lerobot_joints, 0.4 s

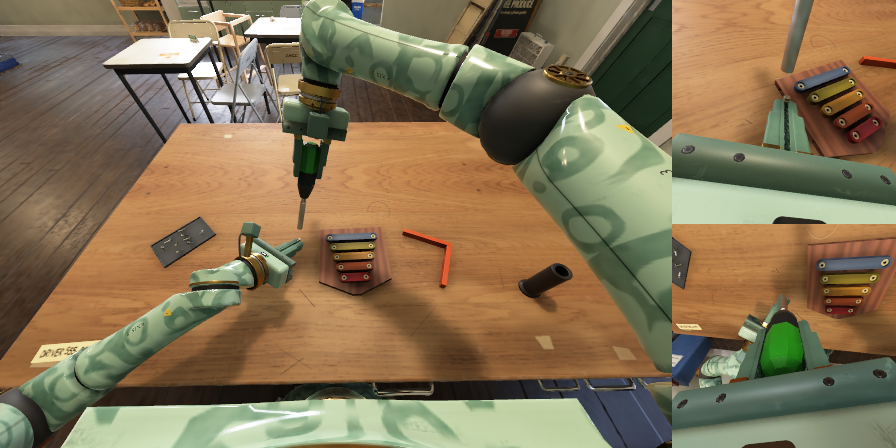R joints 104 0 -88 54 151 -115 85, 522 51 248, -29 21 -93, 14 -96 -26, 34. L joints 17 40 -44 129 21 -54 -135, 452 92 78, 71 -50 -50, -57 -82 0, 3. Torso joints 278. Base. Camera 165 -1 544, 60 -1 -80, -1 -100 0
{"right_j1.pos": 104.2, "right_j2.pos": -0.3, "right_j3.pos": -87.6, "right_j4.pos": 54.4, "right_j5.pos": 151.3, "right_j6.pos": -115.3, "right_j7.pos": 84.6, "right_grip.pos": 31, "left_j1.pos": 17.1, "left_j2.pos": 40.2, "left_j3.pos": -44.4, "left_j4.pos": 129.2, "left_j5.pos": 21.5, "left_j6.pos": -54.4, "left_j7.pos": -135.0, "left_grip.pos": 2, "t1.pos": 277.6, "forward.pos": 0.0, "left.pos": 0.0, "turn_left.pos": 0.0}

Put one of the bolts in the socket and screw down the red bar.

{"right_j1.pos": 102.7, "right_j2.pos": 1.5, "right_j3.pos": -87.8, "right_j4.pos": 59.5, "right_j5.pos": 148.8, "right_j6.pos": -112.2, "right_j7.pos": 85.6, "right_grip.pos": 0, "left_j1.pos": 17.0, "left_j2.pos": 40.2, "left_j3.pos": -44.4, "left_j4.pos": 129.2, "left_j5.pos": 21.5, "left_j6.pos": -54.3, "left_j7.pos": -135.0, "left_grip.pos": 0, "t1.pos": 277.7, "forward.pos": 0.0, "left.pos": 0.0, "turn_left.pos": 0.0}
